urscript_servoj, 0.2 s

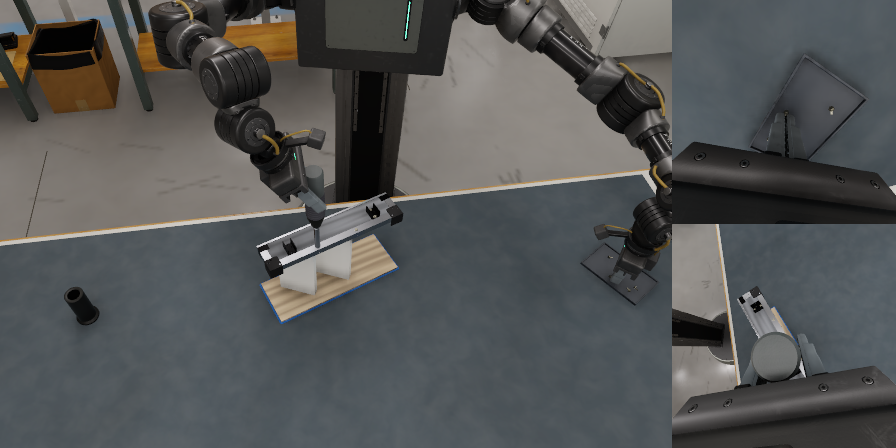R joints 104 15 -87 60 -84 34 36, 609 -69 338, -12 50 -86, 97 26 2, 37. L joints 57 56 -54 49 -83 -18 139, 500 610 15, 1 0 -100, -89 46 -1, 2. Torso joints 717. Base. Camera 1267 31 1099, -62 -6 -78, -10 99 1
servoj([1.8111, 0.2533, -1.5160, 1.0397, -1.4630, 0.5920, 0.6347]) # right
rq_move(169) # right
servoj([0.9898, 0.9773, -0.9465, 0.8610, -1.4460, -0.3148, 2.4260]) # left
rq_move(251) # left
set_torso([0.717])
set_base([0.000, 0.000, 0.0000])

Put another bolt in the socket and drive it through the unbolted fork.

servoj([1.8095, 0.2378, -1.5324, 1.0165, -1.4667, 0.5988, 0.6228]) # right
rq_move(192) # right
servoj([0.9879, 0.9656, -0.9537, 0.8385, -1.4360, -0.3126, 2.4110]) # left
rq_move(255) # left
set_base([0.000, 0.000, 0.0004])
